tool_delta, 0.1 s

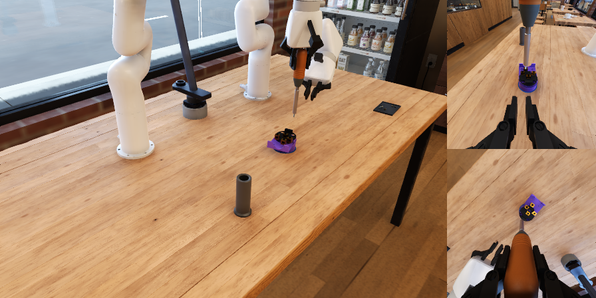R 237 344 1104, 0 100 0, -99 0 -17, 34. L 312 493 1215, -43 45 -78, -88 -1 47, 13. Camera 645, 0 51 86, 100 0 0

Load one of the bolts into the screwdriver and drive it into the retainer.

R519522514500500498466 L500500500500500500501
